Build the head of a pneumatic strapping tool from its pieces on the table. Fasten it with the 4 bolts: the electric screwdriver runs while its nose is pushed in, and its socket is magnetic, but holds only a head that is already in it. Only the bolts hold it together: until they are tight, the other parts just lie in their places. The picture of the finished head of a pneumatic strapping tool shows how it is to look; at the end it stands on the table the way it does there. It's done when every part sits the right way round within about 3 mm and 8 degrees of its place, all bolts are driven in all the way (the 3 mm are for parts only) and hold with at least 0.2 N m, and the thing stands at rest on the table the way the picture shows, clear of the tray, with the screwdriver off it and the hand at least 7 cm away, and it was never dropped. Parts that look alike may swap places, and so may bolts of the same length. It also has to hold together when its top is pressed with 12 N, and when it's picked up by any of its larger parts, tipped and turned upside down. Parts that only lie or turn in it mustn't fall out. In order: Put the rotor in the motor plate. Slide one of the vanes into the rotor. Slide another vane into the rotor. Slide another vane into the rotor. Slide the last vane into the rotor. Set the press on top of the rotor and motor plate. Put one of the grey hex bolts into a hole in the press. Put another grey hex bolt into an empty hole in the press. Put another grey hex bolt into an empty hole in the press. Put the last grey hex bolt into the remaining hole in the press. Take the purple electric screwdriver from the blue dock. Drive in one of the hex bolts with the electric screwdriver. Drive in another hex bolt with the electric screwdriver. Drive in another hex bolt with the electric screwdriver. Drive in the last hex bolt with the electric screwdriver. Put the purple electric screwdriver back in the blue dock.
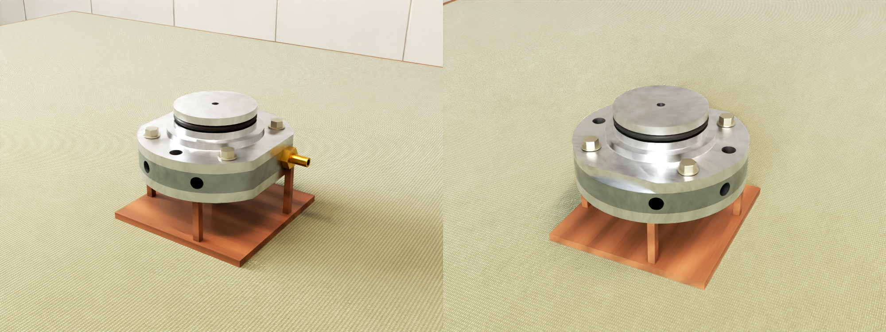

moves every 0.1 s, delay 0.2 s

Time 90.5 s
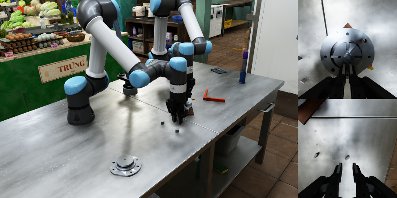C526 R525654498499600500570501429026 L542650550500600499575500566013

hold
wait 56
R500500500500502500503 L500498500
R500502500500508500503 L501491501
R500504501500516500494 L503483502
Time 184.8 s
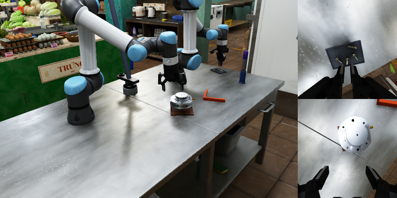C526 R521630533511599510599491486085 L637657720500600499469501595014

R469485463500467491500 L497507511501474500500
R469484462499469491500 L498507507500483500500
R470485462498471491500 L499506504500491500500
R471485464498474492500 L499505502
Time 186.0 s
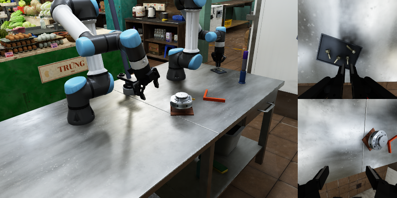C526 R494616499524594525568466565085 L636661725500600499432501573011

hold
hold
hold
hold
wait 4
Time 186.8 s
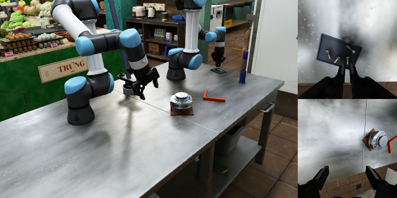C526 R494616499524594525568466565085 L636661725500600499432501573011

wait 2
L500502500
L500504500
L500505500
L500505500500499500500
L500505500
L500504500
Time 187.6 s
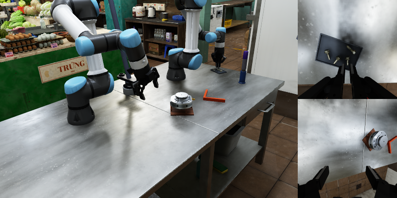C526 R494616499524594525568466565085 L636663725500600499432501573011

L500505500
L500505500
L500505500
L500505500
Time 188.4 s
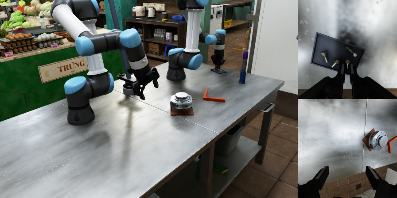C526 R494616499524594525568466565085 L636667725500600499431501573011

hold
hold
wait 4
L500500500500500500495
hold
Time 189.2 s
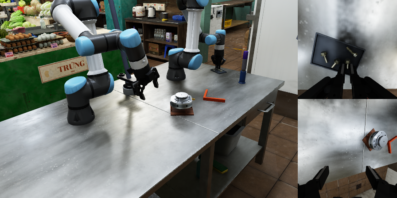C526 R494616499524594525568466565085 L636667725500600499431501573011

hold
hold
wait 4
L500495500
L500487500
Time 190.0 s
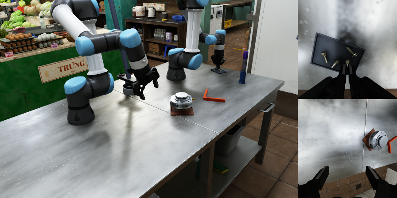C526 R494616499524594525568466565085 L636667725500600499431501573005

L499483500500492500500
L498487501500480500500
L498492501500470501500
L498497501500464501500
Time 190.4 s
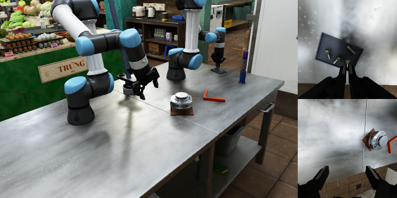C526 R494616499524594525568466565085 L635661725500600499422501562005

L498499501500462500500
L498501501500462500500
L498500501500461500500
L498501501500461500500
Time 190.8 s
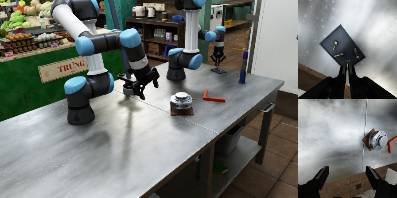C526 R494616499524594525568466565085 L634660726500600499401500511005

L498501501500461500500
L498501500500461500500
L498500500500462500500
L498500501500462500500
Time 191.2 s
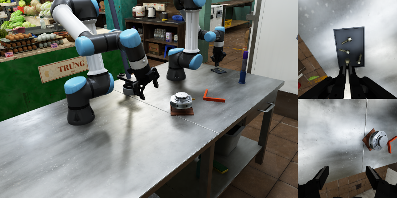C526 R494616499524594525568466565085 L633661726500600499411500454005

L498500501500460500500
L498501501500461500500
L498503501500465500500
L497507500500472500500
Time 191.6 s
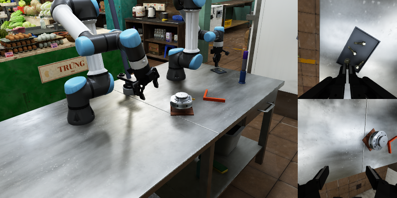C526 R494616499524594525568466565085 L633661726500600499452500412005

L498510500500482500500
L499510500500492500500
L500508500
L501506500
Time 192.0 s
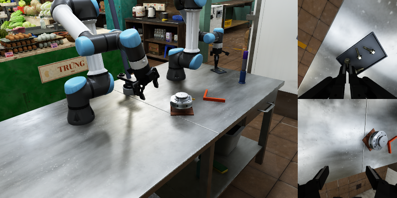C526 R494616499524594525568466565085 L632665726500600499479499402005

L501504500
L500502500
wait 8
L500502500500500500505
hold
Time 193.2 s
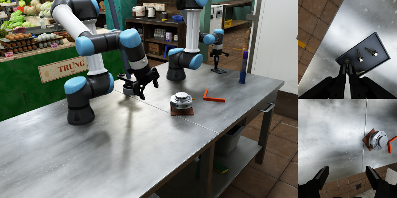C526 R494616499524594525568466565085 L632666726500600499479499402005

hold
L500497500
L500489499
L499485498496508500500
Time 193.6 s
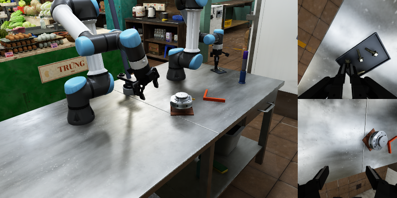C526 R494616499524594525568466565085 L632665726500600499479499402011

L497486497489520499503
L496490497484529497500
L495492497482531495500
L494492497482531493500
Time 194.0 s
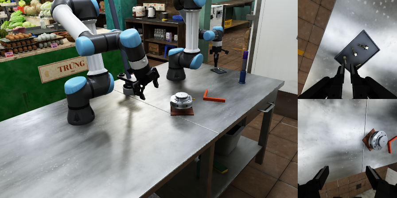C526 R494616499524594525568466565085 L631660725501599486455488411014

L494493496482531491504
L495495496482531489500
L495497497481530487500
L495498497481530485500
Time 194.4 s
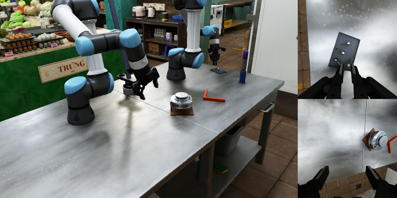C526 R494616499524594525568466565085 L628657723502591458415479452018

L496500497482528484500
L497502497484523485500
L498505498487517487505
L499507499492511491500
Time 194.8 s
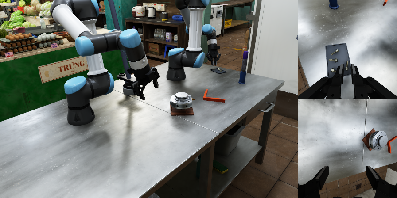C526 R494616498524594525568466565085 L627657722502579439401492487018

L499509500496505496497
L500507500
L500505500
L500503500
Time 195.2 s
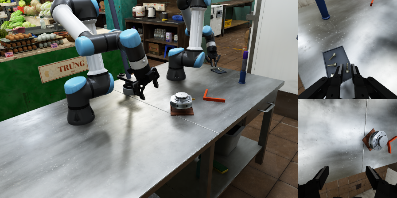C526 R494616499524594525568466565085 L627660722502574433400500497020

hold
hold
hold
hold
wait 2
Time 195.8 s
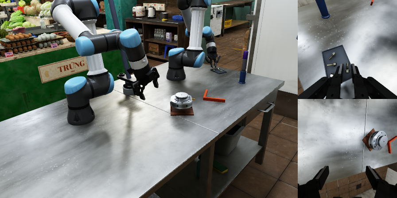C526 R494616499524594525568466565085 L627661722502574433400500497020

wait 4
L500502500
L500504500
L500505500
L500505500
L500505500
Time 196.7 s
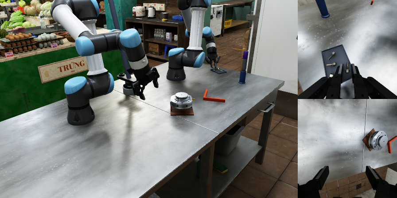C526 R494616499524594525568466565085 L627662722502574433400500497020

L500504499
L499504499
L499505500
hold
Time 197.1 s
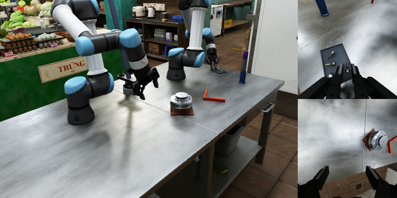C526 R494616499524594525568466565085 L626664722502574433400500497020

hold
hold
hold
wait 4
L500500500500500500480
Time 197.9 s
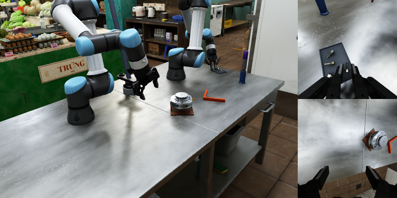C526 R494616499524594525568466565085 L626665722502574433400500497020

hold
hold
hold
hold
